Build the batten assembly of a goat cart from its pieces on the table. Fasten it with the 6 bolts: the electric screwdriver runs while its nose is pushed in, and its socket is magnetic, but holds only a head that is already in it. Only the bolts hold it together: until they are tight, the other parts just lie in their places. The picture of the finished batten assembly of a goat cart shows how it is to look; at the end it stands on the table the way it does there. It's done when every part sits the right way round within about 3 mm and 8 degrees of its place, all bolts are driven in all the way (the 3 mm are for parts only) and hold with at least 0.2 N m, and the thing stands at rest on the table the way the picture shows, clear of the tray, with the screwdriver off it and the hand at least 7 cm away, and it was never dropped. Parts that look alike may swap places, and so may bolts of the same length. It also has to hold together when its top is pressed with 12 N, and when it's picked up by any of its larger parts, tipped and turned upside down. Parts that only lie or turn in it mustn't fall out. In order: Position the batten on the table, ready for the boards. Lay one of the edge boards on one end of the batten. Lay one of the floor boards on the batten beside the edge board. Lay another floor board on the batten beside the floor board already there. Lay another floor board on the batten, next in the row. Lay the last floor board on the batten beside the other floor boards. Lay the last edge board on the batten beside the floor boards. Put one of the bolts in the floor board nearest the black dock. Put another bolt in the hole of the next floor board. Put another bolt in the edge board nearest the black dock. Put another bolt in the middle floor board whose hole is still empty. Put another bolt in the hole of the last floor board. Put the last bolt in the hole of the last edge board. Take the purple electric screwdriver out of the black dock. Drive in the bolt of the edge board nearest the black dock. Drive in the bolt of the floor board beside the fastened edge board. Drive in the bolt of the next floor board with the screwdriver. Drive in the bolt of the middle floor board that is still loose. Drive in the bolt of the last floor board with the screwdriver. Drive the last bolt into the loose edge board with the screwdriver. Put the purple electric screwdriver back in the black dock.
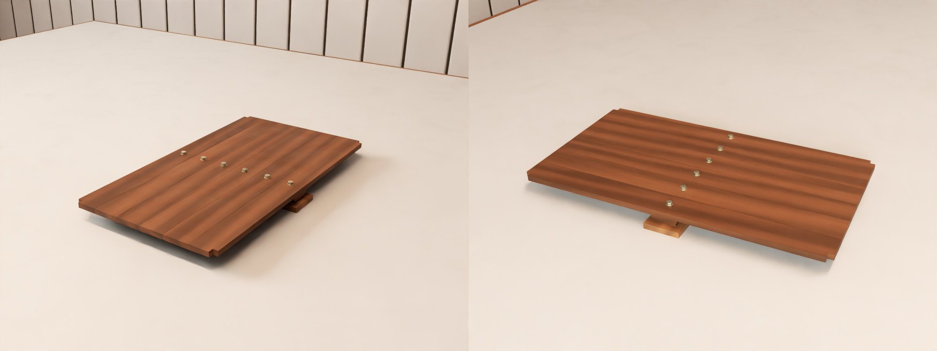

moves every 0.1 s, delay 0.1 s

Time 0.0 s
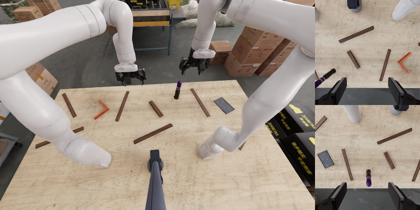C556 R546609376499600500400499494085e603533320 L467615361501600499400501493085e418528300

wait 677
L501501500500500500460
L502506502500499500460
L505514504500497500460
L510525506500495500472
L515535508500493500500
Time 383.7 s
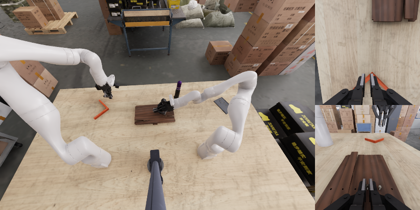C556 R495693368410544495495501600006e638625378 L412668385502600501507501400011e373546330

hold
hold
hold
hold
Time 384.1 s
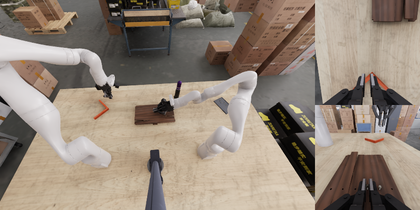C556 R495693368410544495495501600006e638625378 L412668385502600501507501400011e373546330

hold
hold
hold
hold
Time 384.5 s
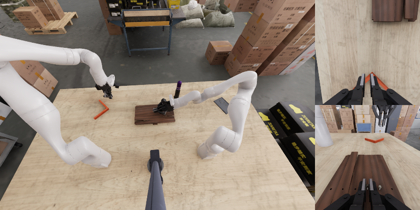C556 R495693368410544495495501600006e638625378 L412668385502600501507501400011e373546330

hold
hold
hold
hold
hold
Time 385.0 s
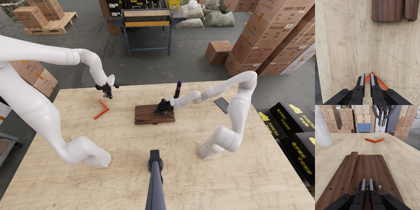C556 R495693368410544495495501600006e638625378 L412668385502600501507501400011e373546330

hold
hold
hold
hold
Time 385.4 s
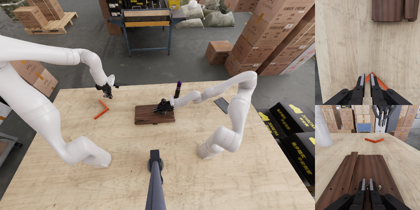C556 R495693368410544495495501600006e638625378 L412668385502600501507501400011e373546330

hold
hold
hold
hold
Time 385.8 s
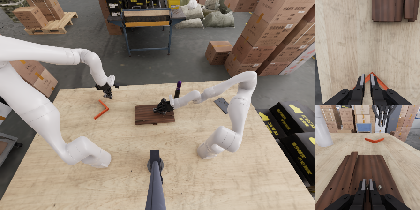C556 R495693368410544495495501600006e638625378 L412668385502600501507501400011e373546330

hold
hold
hold
hold
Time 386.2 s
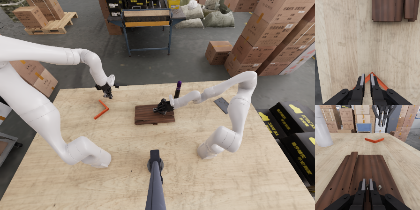C556 R495693368410544495495501600006e638625378 L412668385502600501507501400011e373546330

hold
hold
hold
hold
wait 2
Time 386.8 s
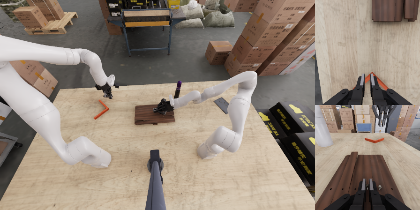C556 R495693368410544495495501600006e638625378 L412668385502600501507501400011e373546330

hold
hold
hold
hold
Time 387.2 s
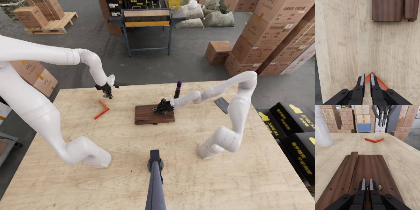C556 R495693368410544495495501600006e638625378 L412668385502600501507501400011e373546330

hold
hold
hold
hold
